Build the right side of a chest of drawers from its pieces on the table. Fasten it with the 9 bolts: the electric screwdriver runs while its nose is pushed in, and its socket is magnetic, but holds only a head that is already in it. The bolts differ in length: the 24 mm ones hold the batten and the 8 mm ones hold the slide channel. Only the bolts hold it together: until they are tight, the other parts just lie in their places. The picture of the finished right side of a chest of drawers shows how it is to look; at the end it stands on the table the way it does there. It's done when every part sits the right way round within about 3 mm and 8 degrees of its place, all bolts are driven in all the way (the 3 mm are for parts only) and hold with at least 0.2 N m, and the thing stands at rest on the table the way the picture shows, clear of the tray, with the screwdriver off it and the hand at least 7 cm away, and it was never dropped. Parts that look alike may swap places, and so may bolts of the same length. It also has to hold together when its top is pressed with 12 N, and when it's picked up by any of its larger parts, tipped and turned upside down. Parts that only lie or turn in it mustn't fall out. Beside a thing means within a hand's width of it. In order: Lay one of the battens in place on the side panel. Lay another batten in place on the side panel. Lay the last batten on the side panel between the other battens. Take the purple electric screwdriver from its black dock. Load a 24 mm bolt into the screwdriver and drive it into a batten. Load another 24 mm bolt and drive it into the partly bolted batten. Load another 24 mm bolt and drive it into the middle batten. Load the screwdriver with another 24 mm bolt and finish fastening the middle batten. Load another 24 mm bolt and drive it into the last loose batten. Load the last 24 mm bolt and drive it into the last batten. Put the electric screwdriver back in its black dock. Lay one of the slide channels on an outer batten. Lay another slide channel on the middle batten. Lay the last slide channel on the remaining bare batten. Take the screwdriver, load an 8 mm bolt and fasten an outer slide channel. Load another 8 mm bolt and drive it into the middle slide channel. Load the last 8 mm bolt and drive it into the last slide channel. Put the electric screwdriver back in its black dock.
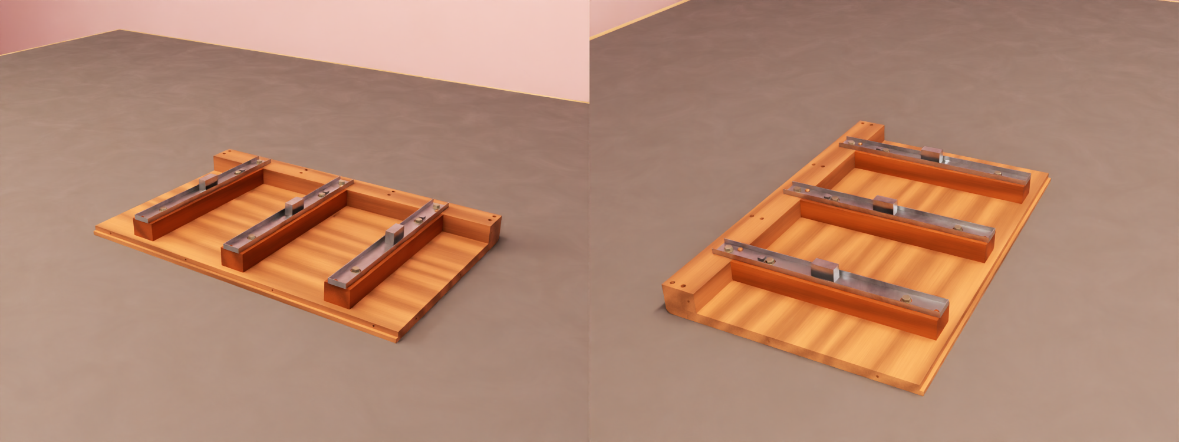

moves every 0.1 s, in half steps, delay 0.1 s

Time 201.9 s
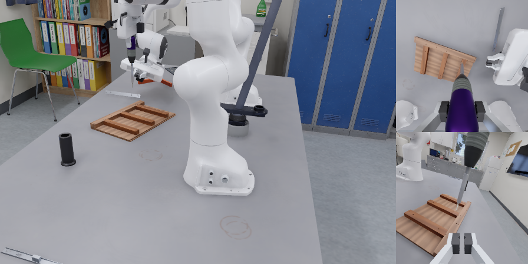C526 R438629646480512403406470516006e500515690 L436591622501600500520500598035e492504521

R522506600545484548500 L535556500
R524502598545482548500 L525550499
R530504598543478546500 L515538498
R534504599544474544500 L507528498
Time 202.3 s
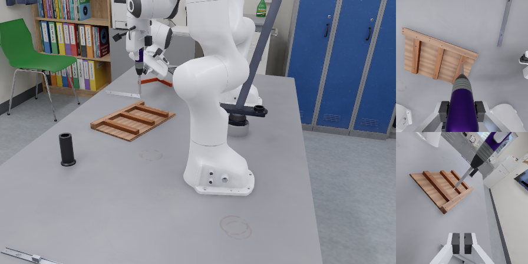C526 R444630670481538409426434488006e511508690 L444604621501600500520500598035e491505523

R530502598542472541500 L502518501
R526498599542470541500 L502510501
R525502601543466539500
R525502603543462537500 L500498500
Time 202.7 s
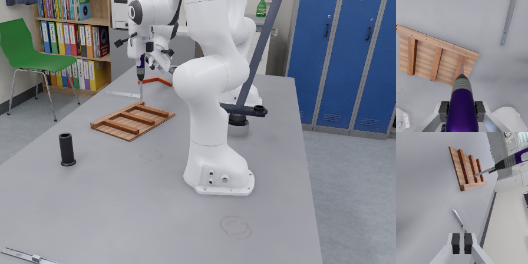C526 R449630688483557419451424457006e517505689 L445608621501600500520500598035e491505524

R527504603542460535500
R525504601541458532500
R525506596540456528500
R526506599540454526500
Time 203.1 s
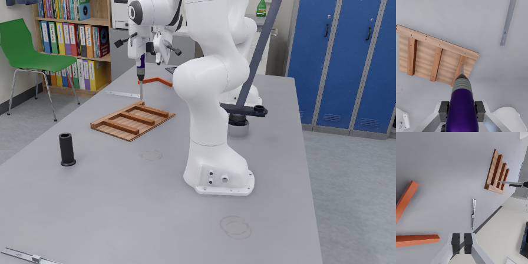C526 R455631709487575435488434426006e522503690 L445608621501600500520500598035e491505524

R529508602539452524500
R529510604540450522500
R527514601538450519500
R526518599537448515500
